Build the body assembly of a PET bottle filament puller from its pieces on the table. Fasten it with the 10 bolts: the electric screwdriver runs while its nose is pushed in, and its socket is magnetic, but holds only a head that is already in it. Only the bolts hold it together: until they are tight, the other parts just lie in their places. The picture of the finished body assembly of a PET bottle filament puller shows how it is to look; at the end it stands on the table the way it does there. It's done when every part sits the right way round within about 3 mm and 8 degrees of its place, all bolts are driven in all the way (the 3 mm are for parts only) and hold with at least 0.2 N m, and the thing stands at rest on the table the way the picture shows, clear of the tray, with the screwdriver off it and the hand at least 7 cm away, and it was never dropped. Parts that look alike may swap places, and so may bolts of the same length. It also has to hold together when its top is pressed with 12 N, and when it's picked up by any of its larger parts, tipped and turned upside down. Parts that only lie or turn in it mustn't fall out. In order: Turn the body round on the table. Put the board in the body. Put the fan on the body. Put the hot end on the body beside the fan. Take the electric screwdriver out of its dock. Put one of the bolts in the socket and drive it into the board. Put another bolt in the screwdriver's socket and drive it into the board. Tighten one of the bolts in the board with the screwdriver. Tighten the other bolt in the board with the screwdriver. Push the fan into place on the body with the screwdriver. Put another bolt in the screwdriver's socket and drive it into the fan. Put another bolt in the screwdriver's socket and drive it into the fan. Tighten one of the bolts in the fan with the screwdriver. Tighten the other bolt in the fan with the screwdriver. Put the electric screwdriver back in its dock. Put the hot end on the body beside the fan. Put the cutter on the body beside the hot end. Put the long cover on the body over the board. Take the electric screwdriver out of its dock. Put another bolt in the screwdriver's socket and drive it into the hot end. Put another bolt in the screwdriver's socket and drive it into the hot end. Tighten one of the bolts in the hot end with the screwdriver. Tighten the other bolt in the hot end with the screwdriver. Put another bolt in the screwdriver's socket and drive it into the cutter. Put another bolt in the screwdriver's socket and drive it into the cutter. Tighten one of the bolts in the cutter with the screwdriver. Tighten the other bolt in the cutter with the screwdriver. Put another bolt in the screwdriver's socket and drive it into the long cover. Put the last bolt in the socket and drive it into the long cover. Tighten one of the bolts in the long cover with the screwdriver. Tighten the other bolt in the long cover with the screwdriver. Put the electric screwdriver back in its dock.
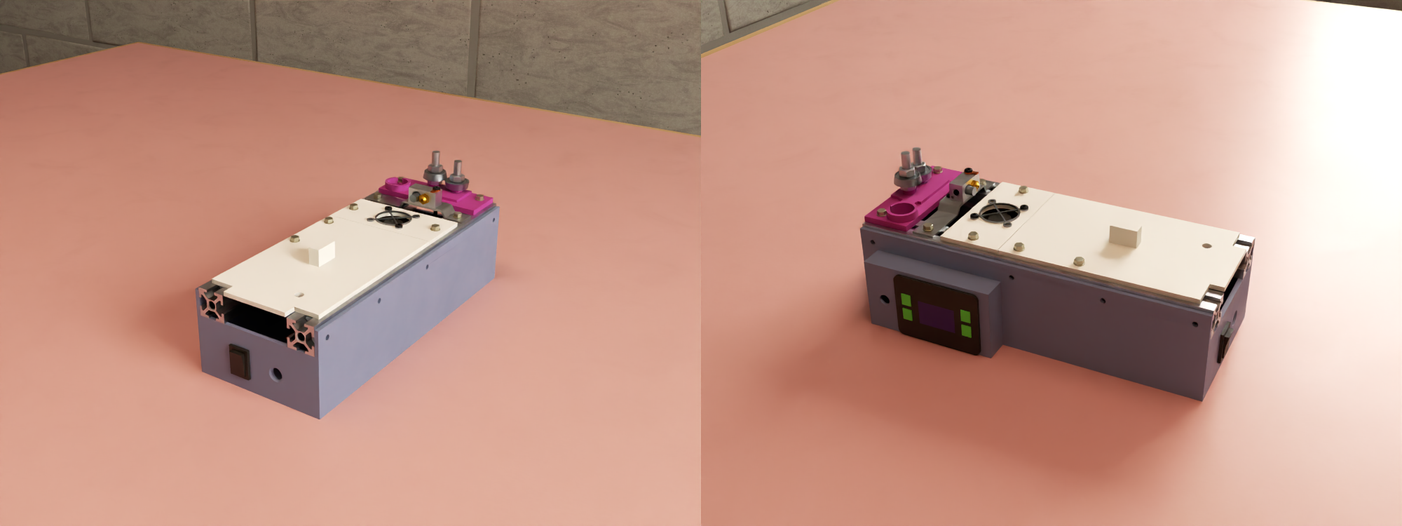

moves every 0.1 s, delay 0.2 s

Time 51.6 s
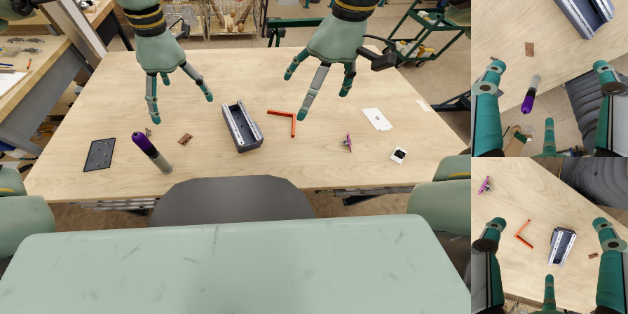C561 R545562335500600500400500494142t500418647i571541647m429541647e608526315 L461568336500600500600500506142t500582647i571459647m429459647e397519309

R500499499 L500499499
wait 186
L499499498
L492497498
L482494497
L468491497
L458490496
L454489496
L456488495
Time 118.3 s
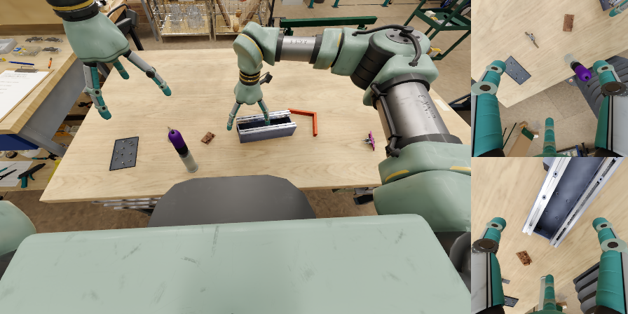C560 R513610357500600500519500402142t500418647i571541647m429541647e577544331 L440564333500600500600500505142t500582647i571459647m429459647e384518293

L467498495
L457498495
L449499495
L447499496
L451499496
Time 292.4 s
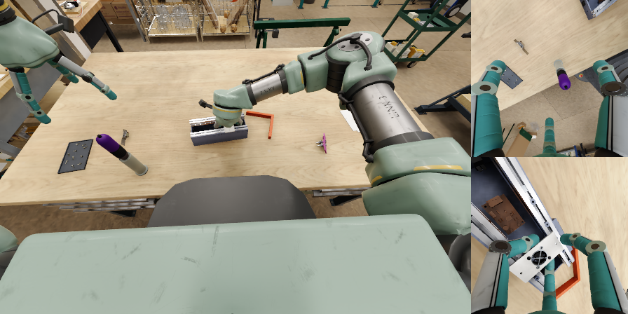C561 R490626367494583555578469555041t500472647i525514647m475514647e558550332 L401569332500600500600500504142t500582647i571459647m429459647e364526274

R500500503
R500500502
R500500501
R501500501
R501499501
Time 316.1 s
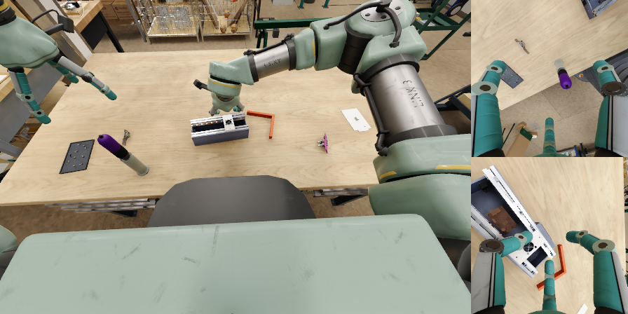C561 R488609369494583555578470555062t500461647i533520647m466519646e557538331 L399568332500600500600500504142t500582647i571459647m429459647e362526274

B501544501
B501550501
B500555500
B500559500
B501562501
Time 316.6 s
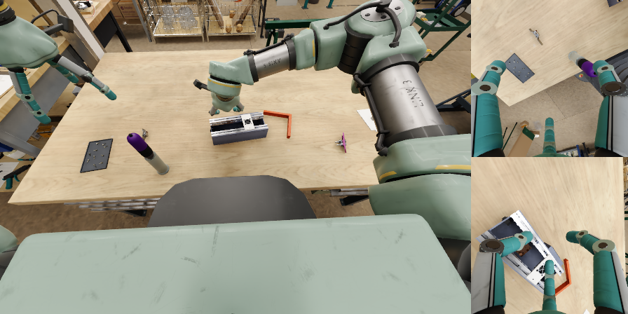C561 R483608372493583555577469556062t500461647i533520647m466519646e550537335 L395567335500600500600500505142t500582647i571459647m429459647e355524276

B501563501
B500563500
B500563500
R502498498 B501561500
B501558501
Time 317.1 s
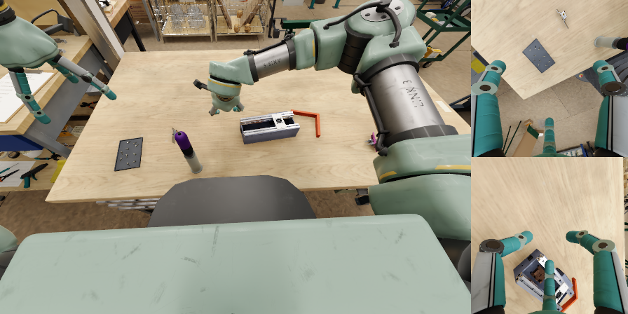C561 R488607366494583555577469556062t500461647i533520647m466519646e559536329 L399566328500600500600500505142t500582647i571459647m429459647e364523270

B500553501
B500548500
B500542500
B500536500
B500528500
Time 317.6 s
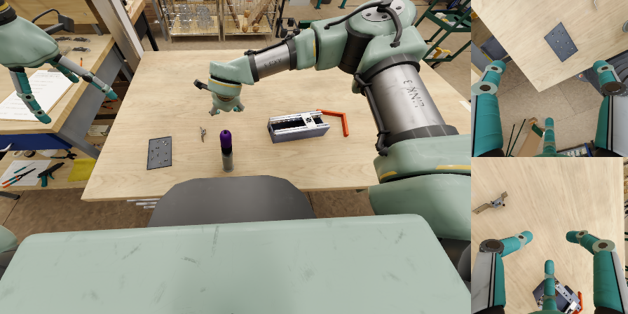C561 R490607366494583555577469555062t500461647i533520647m466519646e561536329 L401566329500600500600500505142t500582647i571459647m429459647e366523271

B500520500
B500511501
hold
hold
hold
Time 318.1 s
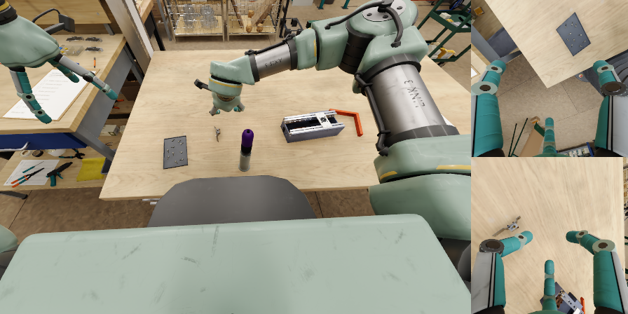C560 R489606369494583555577469556062t500461647i533520647m466519646e560535332 L401566332500600500600500505142t500582647i571459647m429459647e365523274

hold
hold
hold
hold
hold
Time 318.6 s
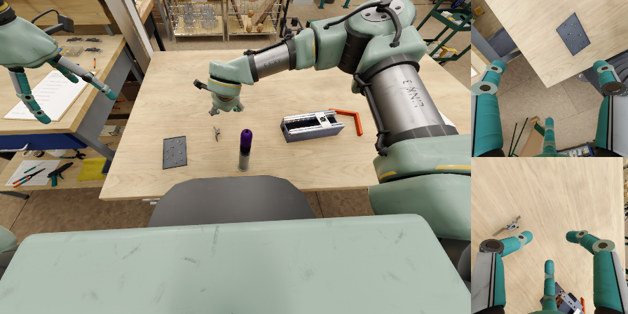C561 R488607366494583555578469555062t500461647i533520647m466519646e558536329 L399566330500600500600500504142t500582647i571459647m429459647e363524272

hold
hold
hold
hold
hold
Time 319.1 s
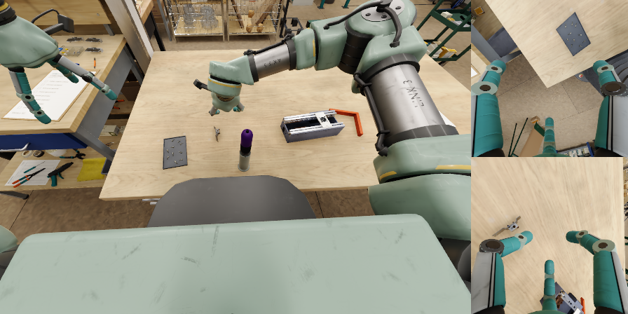C561 R488607366494583555578469555062t500461647i533520647m466519646e559536329 L400566330500600500600500504142t500582647i571459647m429459647e363523272

hold
hold
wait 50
R501499499500502502500t500501500m501500500
R501500499498507505500
R501502498496514509500i498499500m502499500
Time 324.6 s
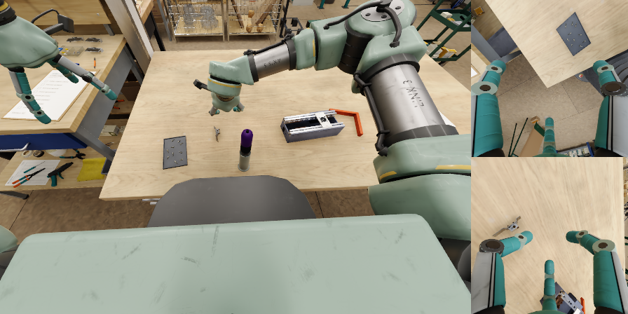C561 R488607366494583555578470554062t500461647i533520647m466519646e559536329 L400567330500600500600500504142t500582647i571459647m429459647e363523272

R500504498493522514500t500505499i493496498m506496499
R499505498492529518500t500506499i491495498m508495499
R498506498490533521500t500507499i491495498m508495498
R498506498490536522500t500498501i503502501m497502501
R498506498489537521500m495503501
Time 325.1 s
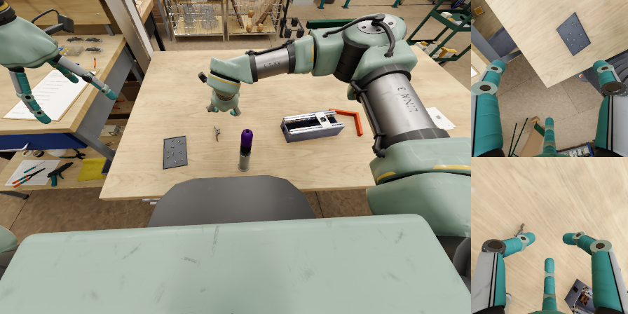C561 R488609366494587549595490530048t500466646i527516645m473516646e560541329 L400567330500600500600500504142t500582647i571459647m429459647e363523272

R499506497489537520500
R498506497489537520500
R498507497489538520500
R499506498488538519500
R500506498487538518500
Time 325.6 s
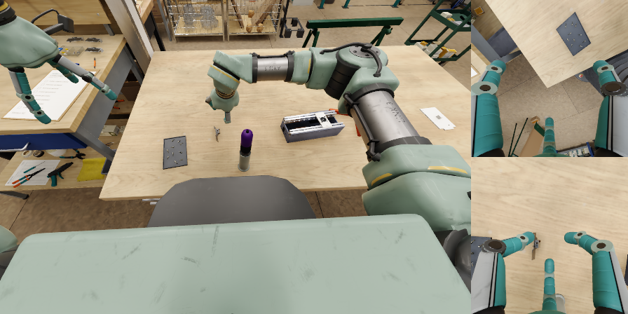C561 R486613364490592539593523471056t500464647i531518646m469518646e562553329 L400567330500600500600500504142t500582647i571459647m429459647e363523272

R500505498487538517500
R500506497486539516500
R499505497486539515500
R499505498486539515500e499519496
R499505498486539514500
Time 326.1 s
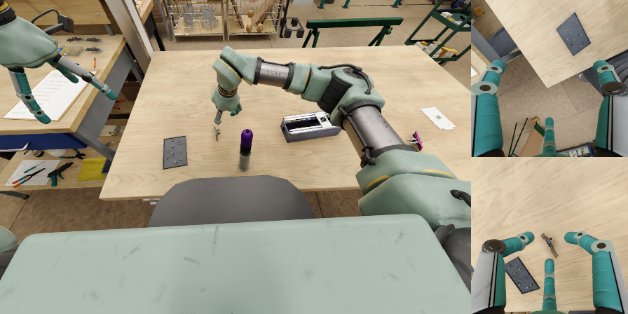C561 R486616364484595527550532419056t500464647i531518646m469518646e563564328 L400567330500600500600500504142t500582647i571459647m429459647e363523272

R500505498485539513500
R500505498484539513500
R500504498484539512500
R500504498483539511500e498515496
R500504498483540510500
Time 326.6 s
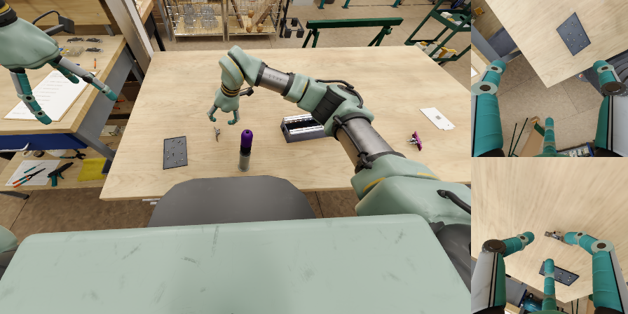C561 R485619363477596517487514402056t500464647i531518646m469518646e562573326 L400567330500600500600500504142t500582647i571459647m429459647e363524272

R500504499482540510500
R501504499482539509500
R501504499481539508500
R502504499481539508500e498513495
R501504499480539507500e500510496
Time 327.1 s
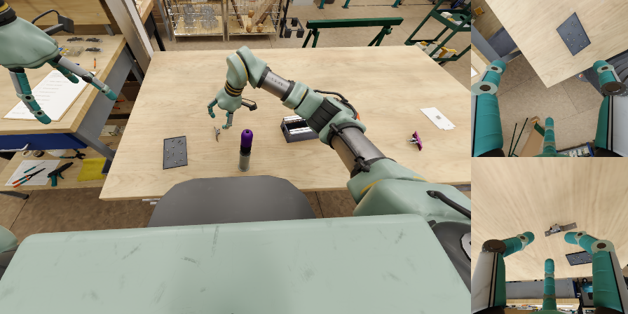C561 R484622362469595507432483429056t500464647i531518646m469518646e562581323 L400567330500600500600500504142t500582647i571459647m429459647e363524272

R501503499479538507500
R501503499478538506500
R501502499478538506500
R502503499478538505500
R502503499477537505500e499510495
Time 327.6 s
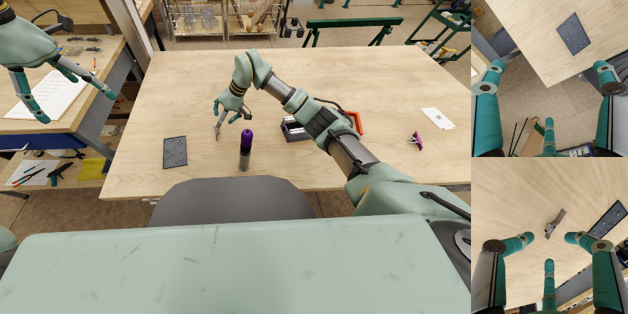C561 R484623362460592498409460490056t500464647i531518646m469518646e561586321 L400566330500600500600500504142t500582647i571459647m429459647e363523272

R503503500476536504500
R503502501477535503500
R502502500479532503500
R502502500482527502500
R502502500486520502500
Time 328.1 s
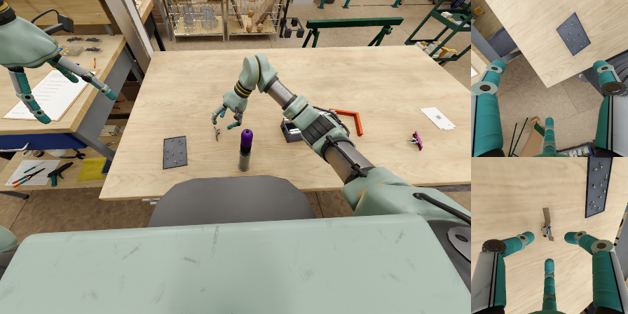C561 R484625362450586491425463555056t500464647i531518646m469518646e561592318 L400566330500600500600500504142t500582647i571459647m429459647e363523272

R502501500491513501500
hold
hold
hold
hold
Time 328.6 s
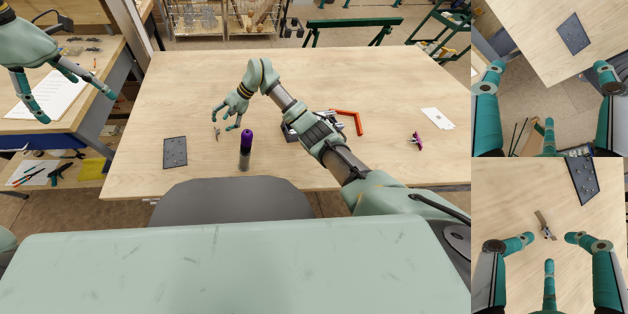C561 R485626362446584489442473577056t500464647i531518646m469518646e560596316 L400566330500600500600500504142t500582647i571459647m429459647e363524272

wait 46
Rt500502500i500499500
R498502498i498499500m502499500
R495508496t500506498i494496498m506496498
R491514494t500507498i492495498m508495498
R489517494t500507498i492495498m508495498
R489517494i495497499
R491515495t500504499i495497499m505498499
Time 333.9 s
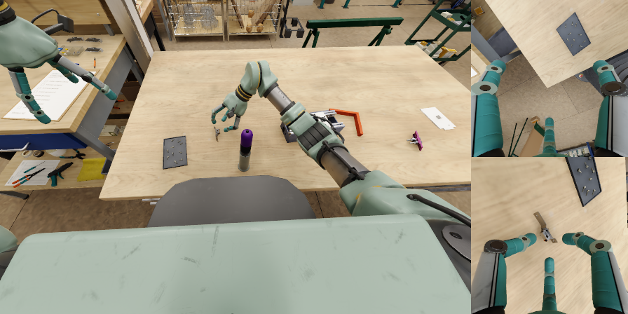C561 R483629362446584489442472577045t500469645i526515645m474515645e559597315 L400566330500600500600500504142t500582647i571459647m429459647e363523272

R492511496t500504500m504498500
R493510497i496498500
R496507498t500503500i497498500m503498500
Rt500495502i506504503m494503502
R500499499
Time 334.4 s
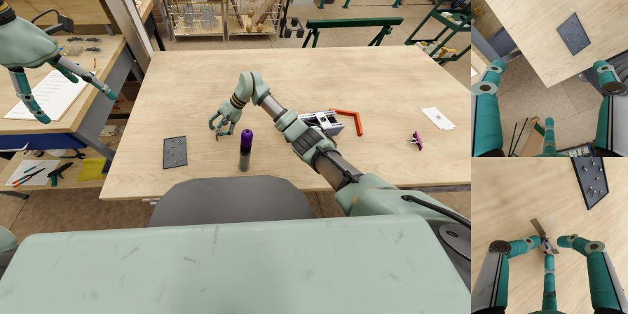C561 R478636360446584489442473577030t500476645i519511644m481511644e555601313 L400566330500600500600500504142t500582647i571459647m429459647e363523272

Ri506504502
hold
hold
Rt500498501
hold
hold
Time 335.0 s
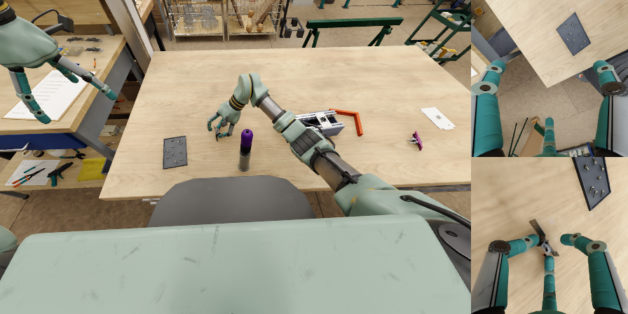C561 R477637360446584489442472577041t500472647i525515647m475514646e554601313 L400566330500600500600500504142t500582647i571459647m429459647e363523272

hold
Rt500498500
hold
hold
hold
Rt500498501
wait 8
Rt500504500i496498500m504498500
hold
Rt500501500i499499500m500501500
Rt500503499i496497498m503498499
Rt500503499m503498499
hold
Ri498499500
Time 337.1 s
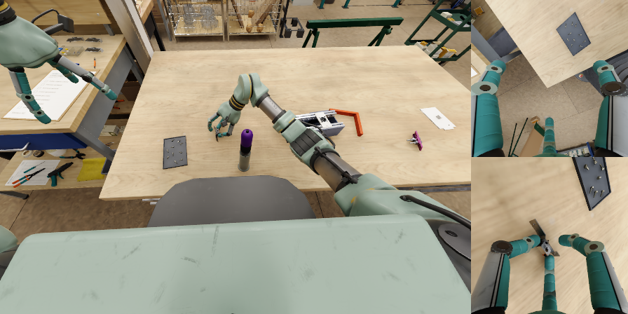C561 R477637360446584489442473577036t500474646i522513646m477513646e554601313 L400567330500600500600500504142t500582647i571459647m429459647e363523272

Rt500501500
hold
Rt500501500m501500500
Rt500501500i499499500m501499500
hold
Rt500501500m501499500
Rt500502500i499500500
hold
Ri499500500m501499500
Ri499499500m502499500
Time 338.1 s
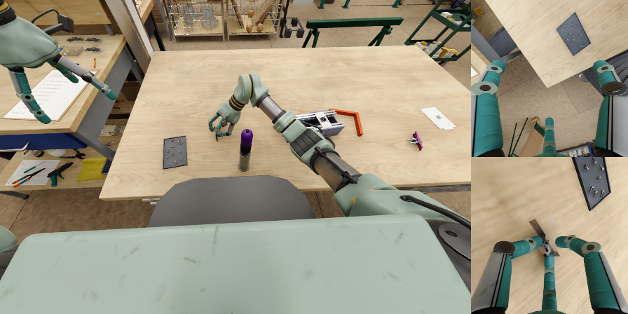C561 R477637360446584489442472577026t500478646i517510645m481511645e554601313 L400566330500600500600500504142t500582647i571459647m429459647e363523272

hold
Rt500502500i499499500
Rt500502499m502498499
hold
Rt500502499i499500500
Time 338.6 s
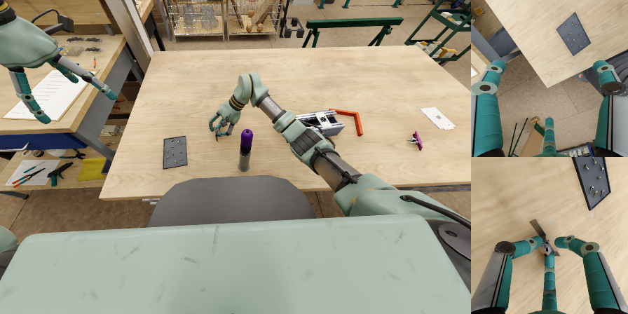C561 R477637360446584489442472577024t500479646i516509645m482511646e554601313 L400566330500600500600500504142t500582647i571459647m429459647e363523272

Rm502498499
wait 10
Rm502497499
hold
hold
hold
R501494499
R501487500
R502478500
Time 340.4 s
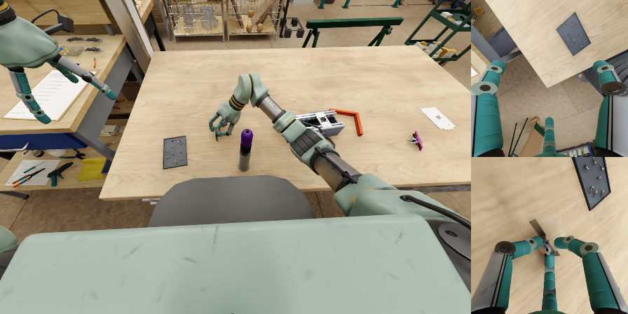C561 R477637360446584489442472577023t500479646i515509645m482510646e554601313 L400566330500600500600500504142t500582647i571459647m429459647e363523272

R502471500
R502471499
R501474499
R501483498
hold
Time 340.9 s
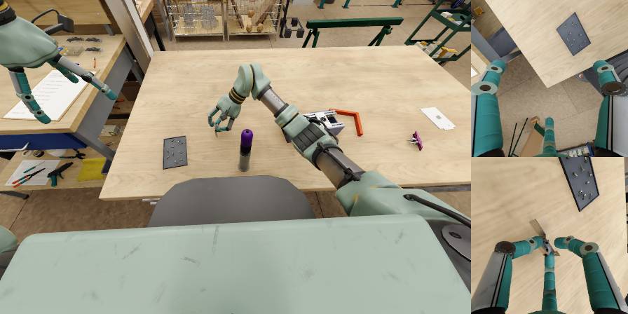C561 R478627360446584490442472577023t500479646i515509645m482510646e556596316 L400566330500600500600500504142t500582647i571459647m429459647e363523272

hold
hold
hold
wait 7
B500494500
B500483500
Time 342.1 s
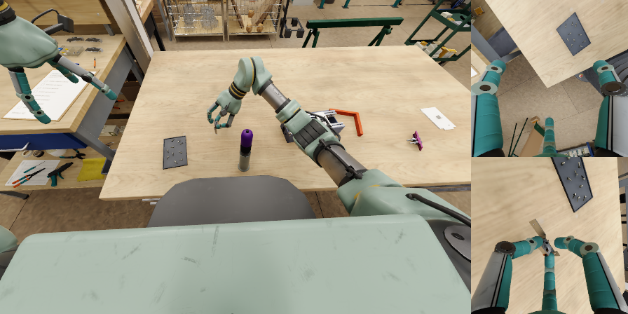C561 R478624360446584489442472577023t500479646i515509645m482510646e556595317 L400566330500600500600500504142t500582647i571459647m429459647e363523272

B500469500
B500456500
R506498499 B499446500
B499440501
B499438501
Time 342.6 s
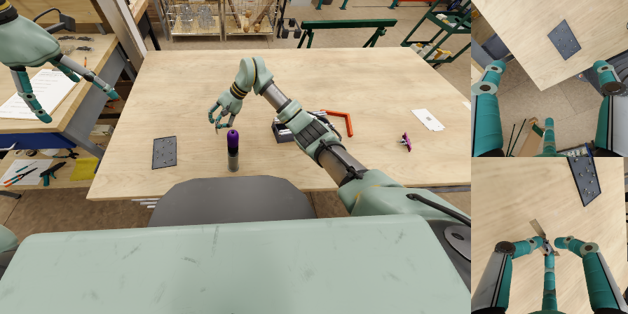C560 R485620361447584489442473576023t500479646i515509645m482510646e561592318 L407563331500600500600500504142t500582647i571459647m429459647e368519273

B500440500
B500447500
B500456500
B499467500
R498498498500500500500 B499481500
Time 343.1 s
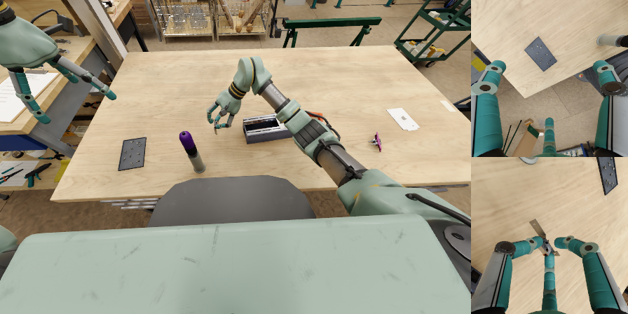C561 R482624360446583489441472576023t500479646i515509645m482510646e558595317 L405566328500600500600500505142t500582647i571459647m429459647e366523270

hold
hold
hold
R501499500
hold
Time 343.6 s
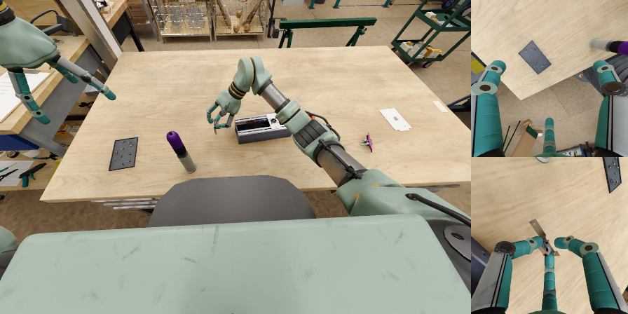C561 R481623362446584488440473575023t500479646i515509645m482510646e561594321 L404566330500600500600500506142t500582647i571459647m429459647e369522271

Rt500502500
hold
hold
Ri499499500m502497499
Rt500503499
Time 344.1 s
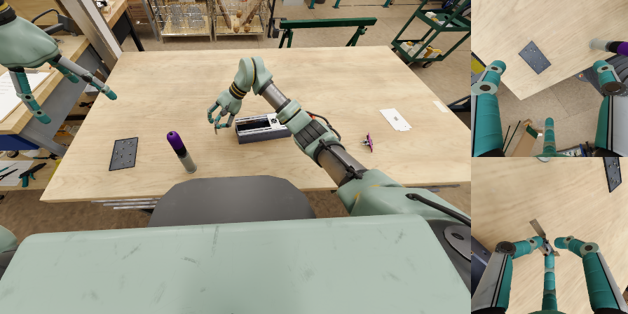C561 R483623362446583488441472575023t500479647i515509645m482510646e562594321 L406565330500600500600500506142t500582647i571459647m429459647e370522272

hold
hold
hold
hold
hold
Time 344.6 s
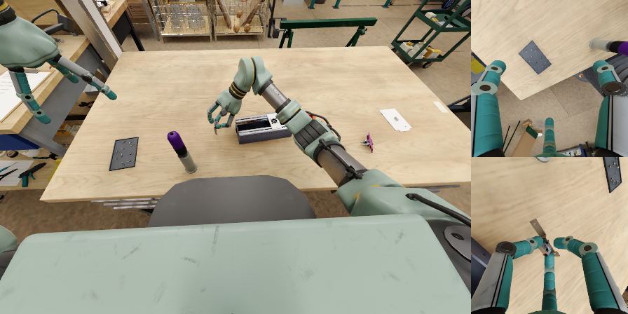C561 R483623362446583488440472575022t500479647i514508645m482510646e562594321 L406565330500600500600500506142t500582647i571459647m429459647e370522271

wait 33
R501498499
R504496499502497500500
R508492499504493501500
R512488499507489501500
R514485499509486501500
R516484500511484501500
R517483500512482502500
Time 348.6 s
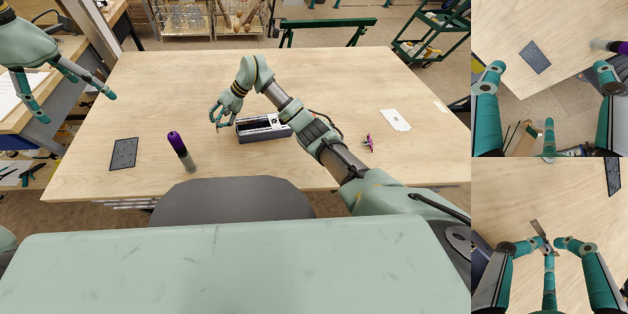C561 R485621362446584488435469570022t500479647i514508645m482510646e564593321 L406565330500600500600500506142t500582647i571459647m429459647e370522271

R518483500512481502500
R518482499512481502500
R518484499511481501500
R518485500511481501500m502498499
R518487500511481501500
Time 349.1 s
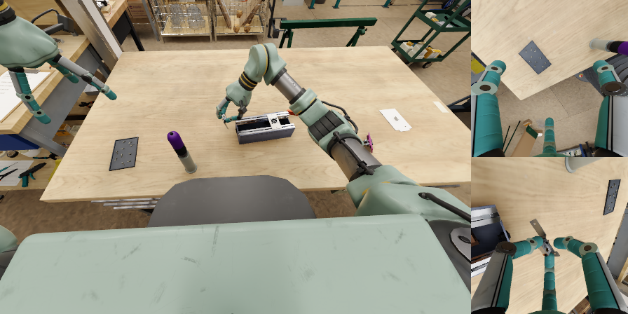C561 R492614362448584489421457543022t500479647i514508645m482510646e572587323 L406565330500600500600500506142t500582647i571459647m429459647e370522271

R519489500512481502500
R519490500512481502500
R519491500511482502500
R519491499511482501500
R519491499511481501500
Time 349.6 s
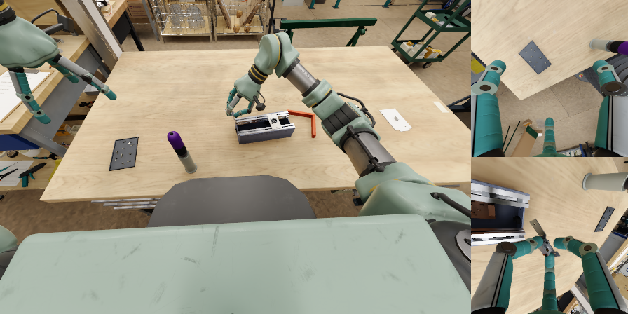C561 R500609363449585489414450509022t500479647i514508645m482511646e580581324 L406565330500600500600500506142t500582647i571459647m429459647e370522271

R519491499511481501500
R519492500511481502500
R519493500511481502500
R519494500511481502500
R519494500511481501500
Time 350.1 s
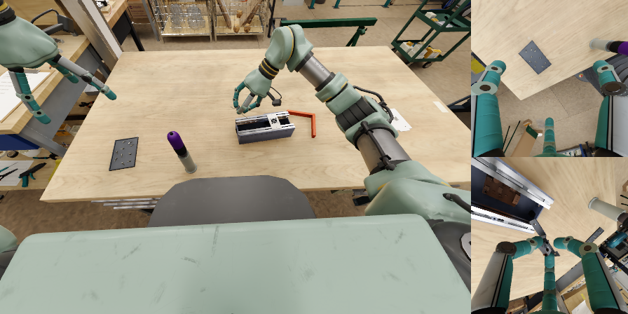C561 R508605363450586489418449474022t500479647i514508645m482511646e587576324 L405565330500600500600500506142t500582647i571459647m429459647e370522271

R518495499511481501500
R518495499511481501500
R518496500511481501500
R519496500511481501500
R519497500511480501500
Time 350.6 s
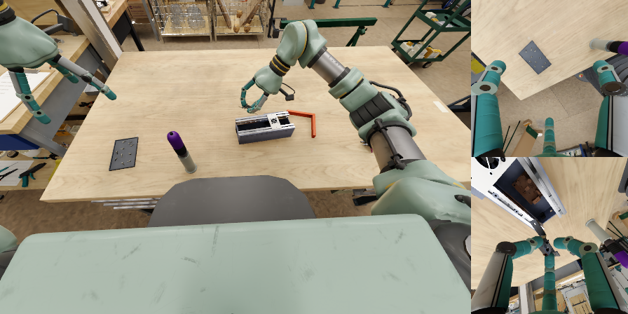C561 R516603364452587489432455443022t500479647i514508645m482511646e593572323 L405565330500600500600500506142t500582647i571459647m429459647e370522271

R519497499511480501500
R519498499511481501500
R519498499511481502500
R518499499510481502500
R519499499510480501500
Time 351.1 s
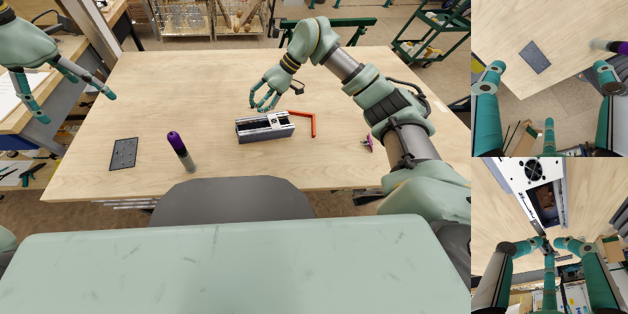C561 R525603364454588490454466418022t500479647i514508645m482511646e600568321 L405565330500600500600500506142t500582647i571459647m429459647e370522271

R519499500510480501500
R519500500511481501500
R518501500511481501500e507499496
R517501499510480501500t500503499
R518502499510480501500
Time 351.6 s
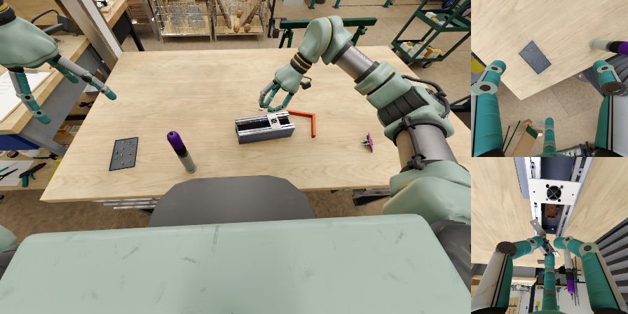C561 R534603365455589490486482403022t500479647i514508645m482511646e606565318 L405565330500600500600500506142t500582647i571459647m429459647e370522271

R518503499510480501500
R518504499510481501500
R518505500510481501500
R518507500510480501500
R519508500510480501500
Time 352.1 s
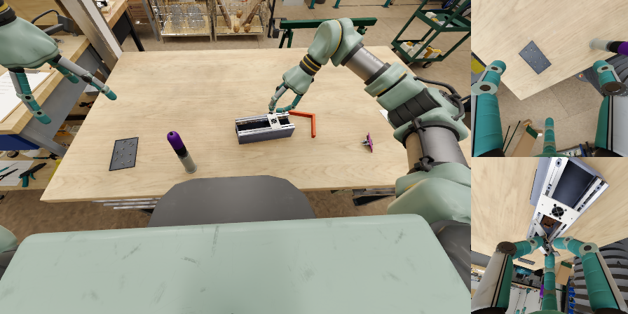C561 R542605365456589490517497402022t500480647i514508645m482511646e611564315 L405565330500600500600500506142t500582647i571459647m429459647e370522271

R518510500510480501500
R518511500510480501500
R518511500510481501500
R516510499509483500500
R513510499507486500500
